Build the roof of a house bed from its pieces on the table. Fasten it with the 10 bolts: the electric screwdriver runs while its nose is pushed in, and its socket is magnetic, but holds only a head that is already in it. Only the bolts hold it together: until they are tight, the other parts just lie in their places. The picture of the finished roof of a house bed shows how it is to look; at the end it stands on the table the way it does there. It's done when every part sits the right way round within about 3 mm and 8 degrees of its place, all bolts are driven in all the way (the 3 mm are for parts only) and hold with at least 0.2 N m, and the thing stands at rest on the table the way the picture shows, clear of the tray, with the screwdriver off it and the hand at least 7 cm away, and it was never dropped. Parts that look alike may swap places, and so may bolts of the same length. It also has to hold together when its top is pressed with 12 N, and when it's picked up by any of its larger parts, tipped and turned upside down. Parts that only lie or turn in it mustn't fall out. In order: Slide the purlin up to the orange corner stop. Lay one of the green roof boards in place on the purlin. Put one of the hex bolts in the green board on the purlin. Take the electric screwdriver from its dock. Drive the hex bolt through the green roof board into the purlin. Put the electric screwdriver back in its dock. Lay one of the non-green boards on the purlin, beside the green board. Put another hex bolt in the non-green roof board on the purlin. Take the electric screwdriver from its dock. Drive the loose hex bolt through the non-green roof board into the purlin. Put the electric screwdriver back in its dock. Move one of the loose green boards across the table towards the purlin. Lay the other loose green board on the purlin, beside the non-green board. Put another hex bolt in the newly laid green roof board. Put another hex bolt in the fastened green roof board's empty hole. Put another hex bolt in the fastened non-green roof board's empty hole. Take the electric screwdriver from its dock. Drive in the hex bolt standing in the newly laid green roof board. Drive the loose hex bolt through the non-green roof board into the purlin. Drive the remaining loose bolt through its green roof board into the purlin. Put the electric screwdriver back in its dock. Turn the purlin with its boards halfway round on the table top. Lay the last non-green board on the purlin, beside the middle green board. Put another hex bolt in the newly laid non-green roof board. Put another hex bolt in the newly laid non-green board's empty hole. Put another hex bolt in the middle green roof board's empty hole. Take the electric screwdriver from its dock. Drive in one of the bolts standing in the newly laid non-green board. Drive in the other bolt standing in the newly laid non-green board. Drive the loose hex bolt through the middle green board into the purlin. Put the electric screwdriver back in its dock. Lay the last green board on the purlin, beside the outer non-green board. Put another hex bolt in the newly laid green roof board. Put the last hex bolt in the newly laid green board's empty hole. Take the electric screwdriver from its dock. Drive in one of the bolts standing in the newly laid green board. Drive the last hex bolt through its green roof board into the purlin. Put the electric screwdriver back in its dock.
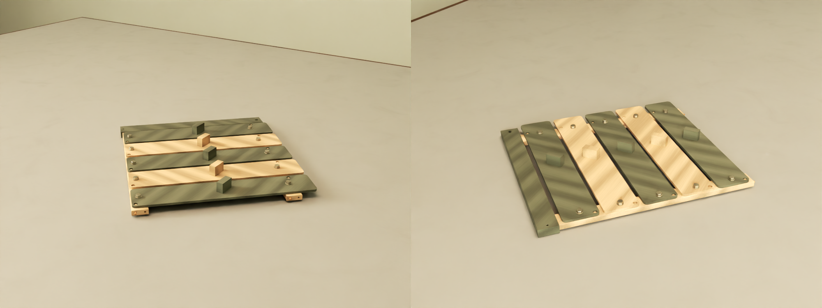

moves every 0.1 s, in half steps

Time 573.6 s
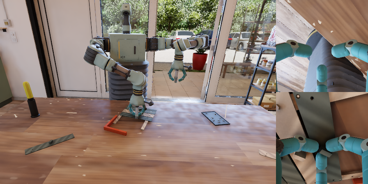C523 R500627455496600500412497452016t500484632i515508632m486507633e439538467 L566585504501600500469500405034t500525632i522487633m478487633e617522552

Ri504503500
Rt500498501i501501500m499501500
Rt500499501
Rm500501500
Ri498499500
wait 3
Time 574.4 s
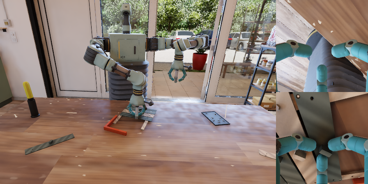C523 R500627455496600501412497452022t500481632i517509632m484509633e439538467 L566585504501600500469500405034t500525632i522487633m478487633e617522552

Rt500499501
hold
R498494501
R498492501
R499490503
hold
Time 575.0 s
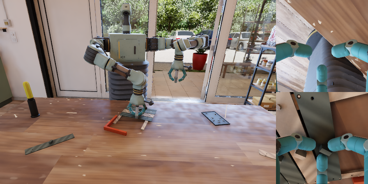C523 R500626455496600501412497452022t500480633i516509632m484510633e439537467 L566586504501600500469500405034t500525632i522487633m478487633e617522552

R498494501
Rt500501500
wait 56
R497496502
R498488504 L504500499
R498478504 L513504498500502500500t500499500i499501500m501501500
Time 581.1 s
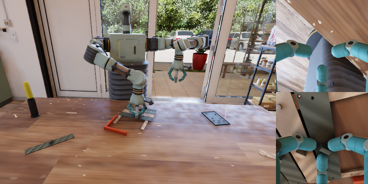C523 R500625455496600501412497452021t500481633i516509632m484510633e439536467 L566586504501600500469500405034t500525632i522487633m478487633e617522552

R490462507 L528512498500504500500
R480452509 L539518497500506500500i499500500
R457444512499500498500 L554524495500506500500t500497499i497501498m503502498
R438444516 L565530492500508500500t500495498i494503497m506503497
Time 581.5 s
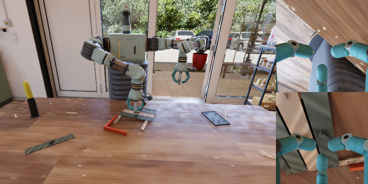C523 R497617456497600500412497452021t500481633i516509632m484510633e434530467 L574589503501600500466501406031t500523632i520488632m480489632e619524556

R416448518 L575534493499508498500t500493497i491506495m509505495
R405452524 L578534493499510498500t500494497i492505495m509505495
R399454525502500499500 L581532491499510498500t500493497i492505495m508505495
R398454528 L584532491500510500500t500497499i497502499m503502499
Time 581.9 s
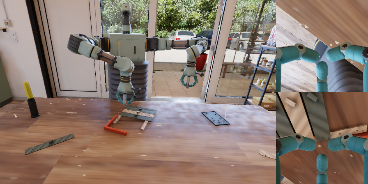C523 R480608460498600500412498452021t500481633i516509632m484510633e416522467 L589596501501600500460501408011t500515629i511494627m490494627e621528563

R397456526 L583534490500510500500t500504504i506496506m493496506
R397458526500500500500 L580534489499510498500t500505504i507496506m493496506
R396456525 L577536489499510498500i505497505
R394456526502500499500 L577536489499508498500t500500501m499499501e498506494
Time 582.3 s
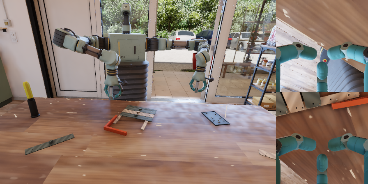C523 R461600464498600499412498452021t500481633i516509632m484510633e396516472 L605603499501600501454501411020t500518632i516491632m484491632e621530565

R395456528502500499500 L578536490499508498500i500500501
R397458526 L576534492499510498500
R398460528500500500500 L575534493499510498500t500497499i497502498m503502499
R400460527 L572532492499508498500t500495498i493504496m506504497
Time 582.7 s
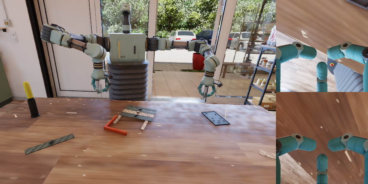C523 R442592469500600500412499452021t500481633i516509632m484510633e376512483 L620611497501600501449501414019t500517632i515491632m485491632e621532564

R410462525500500500500 L562526492499508498500t500492496i490506493m510506494
R424468520 L550518495t500492495i490506493m510506493
R445476515500500500500 L534510496500504500500t500503502i504498503m497498503
R463484510 L521506498500502500500i507496506
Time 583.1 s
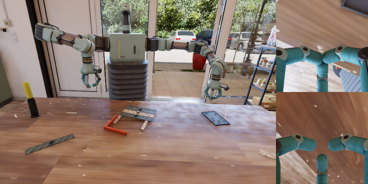C523 R427586473500600500412500452021t500481633i516509632m484510633e362511495 L630615495501600501446501416002t500510629i507496627m493496628e620534561

L509502499
R494496502 Lm497498502
R498498501
hold
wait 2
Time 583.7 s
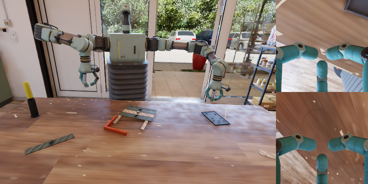C523 R425586474500600500412500452021t500481633i516509632m484510633e360511497 L631616495501600501445501416015t500516632i514492633m487492632e620534560

hold
B500500499
B500503491
B499509475
B498515457
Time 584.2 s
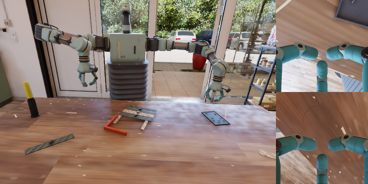C523 R421586477500600500410500457021t500481633i516509632m484510633e359511501 L629616488501600500441501419015t500516632i514492633m487492632e621534556

B498519444
B498520439
B498519442
B498516452
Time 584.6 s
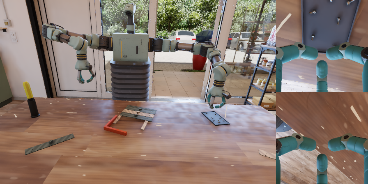C523 R414585490500600500404500473021t500481633i516509632m484510633e355511525 L620616466501600500428501430015t500516632i514492633m487492632e623534534

B499511468
B500504486
hold
hold
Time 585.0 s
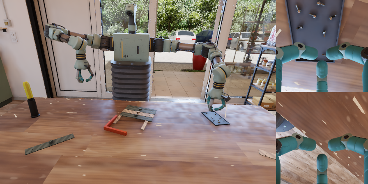C523 R411586493500600500403500476021t500481633i516509632m484510633e355511533 L616616460501600500425501433015t500516632i514492633m487492632e623534526

hold
hold
hold
L501498502
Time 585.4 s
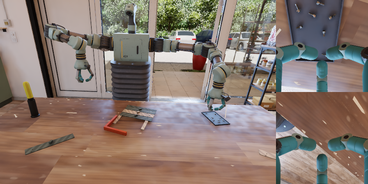C523 R412585493500600500403500476021t500481633i516509632m484510633e355511532 L617616461501600500425501433015t500516632i514492633m487492632e623534527

hold
hold
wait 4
L498500501
L497506502
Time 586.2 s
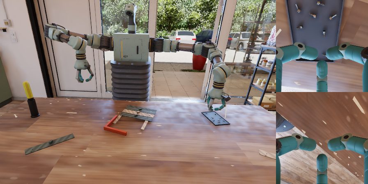C523 R412586493500600500403500476021t500481633i516509632m484510633e355511532 L617616461501600500425501433015t500516632i514492633m487492632e623534527

L497516502
L495528503
L495534503
L495532503
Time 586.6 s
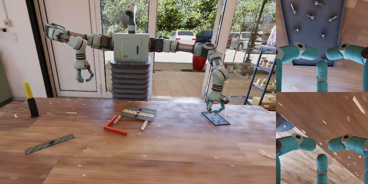C523 R411586493500600500403500476021t500481633i516509632m484510633e355511532 L616621461501600500425501433015t500516632i514492633m487492632e622536526

L497526502
L498514501
L498506501
hold
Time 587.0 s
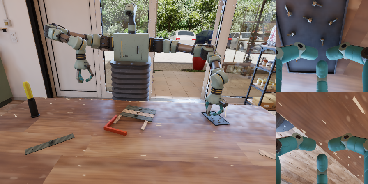C523 R411586493500600500403500476021t500481633i516509632m484510633e355511532 L616625461501600500425501433015t500516632i514492633m487492632e621538525

hold
L499496503
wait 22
L498498501
L501500497498498501500
L500502493498496501500
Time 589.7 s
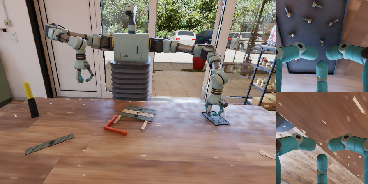C523 R411586493500600500403500476021t500481633i516509632m484510633e355511532 L616625460501600500426500433015t500516632i514492633m487492632e621538525

L500502490
L500502490500496500500
L500504493500496500500
L498506494
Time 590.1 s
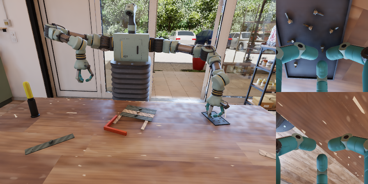C523 R411586493500600500403500476021t500481633i516509632m484510633e355511532 L616627458500600500428500431015t500516632i514492633m487492632e620539523

L499506498
L498504501
L499502503
hold
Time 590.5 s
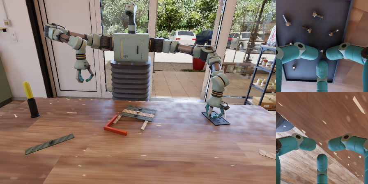C523 R411586493500600500403500476021t500481633i516509632m484510633e355511532 L616628458500600500428500431015t500516632i514492633m487492632e620540522

hold
Lt500497500i498501500m502501500
Lt500495500i496502500m504502500
Lt500495500i495502500
Lt500495500i495502500m504502500
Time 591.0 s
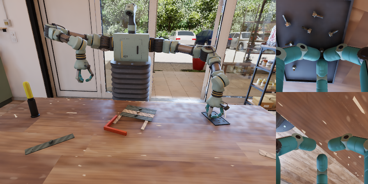C523 R411586493500600500403500476021t500481633i516509632m484510633e355511532 L616628458500600500428500431007t500511632i510494633m490494632e620540522

Lt500496500i495503500m504502500
Lt500496500i496503500m504502500
Lt500495500i496503500m504503500
Lt500499499i499501499m501501499
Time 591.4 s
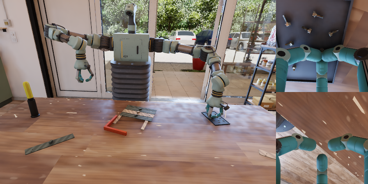C523 R411586493500600500403500476021t500481633i516509632m484510633e355511532 L616628458500600500428500431000t500507634i507496634m493496634e620540522

L499492503i498501497m501501498
L499486503
L498478501t500497498i496502498m503502498
L497474502t500497499
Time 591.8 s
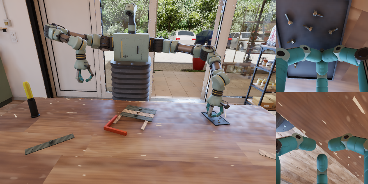C523 R411586493500600500403500476021t500481633i516509632m484510633e355511532 L616626458500600500428500431000t500508633i507496633m493496632e620539522

L497470502i497502499
L497476502
hold
hold
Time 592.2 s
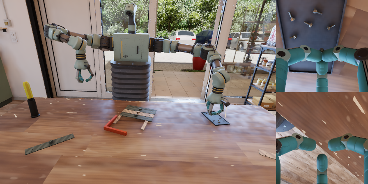C523 R411586493500600500403500476021t500481633i516509632m484510633e355511532 L616623458500600500428500431000t500508633i506496633m493496633e621537523

hold
hold
Li497503498
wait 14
L499494503
L499490503
L497482502
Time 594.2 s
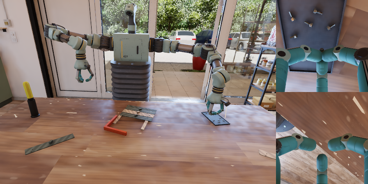C523 R411586493500600500403500476021t500481633i516509632m484510633e355511532 L616622458500600500428500431000t500508633i506496633m493496633e621537523

L489472502499504498500
L477466506499514498500
L455468511500528500500
L429476517500540500500
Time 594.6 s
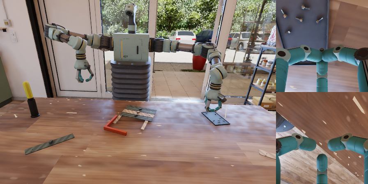C523 R411586493500600500403500476021t500481633i516509632m484510633e355511532 L610617459501600499420500440000t500508633i506496633m493496633e621535525

L405484521500552500500
L391492521500562500500
L384496521500566500500
L384498521500566500500
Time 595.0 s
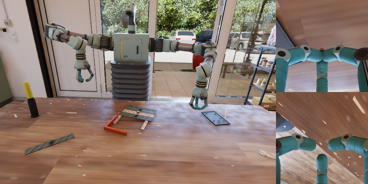C523 R411586493500600500403500476021t500481633i516509632m484510633e355511532 L590616462501600499403501475000t500508633i506496633m493496633e620534523

L385500523500566500500e474492458
L383500524501568502500
L383498524501568502500
L383498524501566502500i498503498
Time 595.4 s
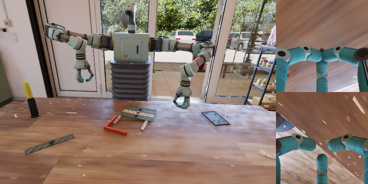C523 R411586493500600500403500476021t500481633i516509632m484510633e355510532 L568616466500600499402501519000t500508633i506496633m493496633e615532515

L383496524500566500500
L383496524500566500500
L383496524500566500500
L383496524501566502500
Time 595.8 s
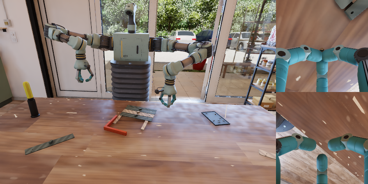C523 R411586493500600500403500476021t500481633i516509632m484510633e355511532 L546616470500600499419501559000t500508633i506496633m493496633e605532503

L383496524501566502500
L383498524500566500500e412490434
L383500524498566501500
L390500524500564500500
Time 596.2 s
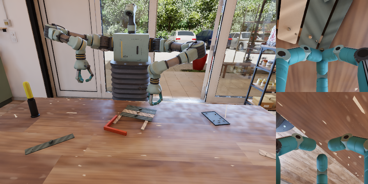C523 R411586493500600500403500476021t500481633i516509632m484510633e355511533 L524616474500600499452501588000t500508633i506496633m493496633e589530491

L401498521501558502500
L419498519501548502500
L444500514499534503500
L468500510498520501500
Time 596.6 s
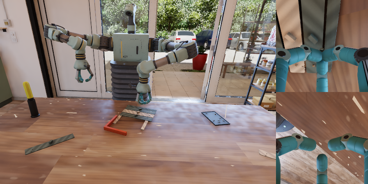C523 R411586493500600500403500476021t500481633i516509632m484510633e355511533 L509616477499600499479501598000t500508633i506496633m493496633e574530484

hold
L498498504
hold
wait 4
Lt500497498 B502501500
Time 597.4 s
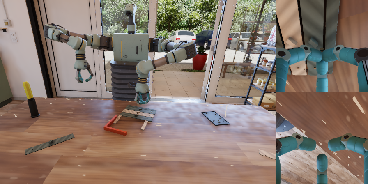C523 R411586493500600500403500476021t500481633i516509632m484510633e355511533 L508616477499600499481501598000t500508633i506496633m493496633e573530483

B510508500
B521517500
B529523500
B529523500
